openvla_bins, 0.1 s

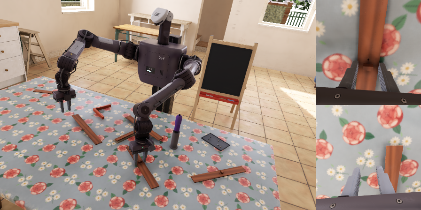R -541 25 1280, -12 88 46, 69 -26 68, 30. L -90 280 1094, -12 88 47, -87 13 -47, 37. Base. Camera 781, 12 -88 -46

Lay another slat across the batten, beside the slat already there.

128 128 128 128 128 128 69 128 128 128 128 128 128 0 128 128 128
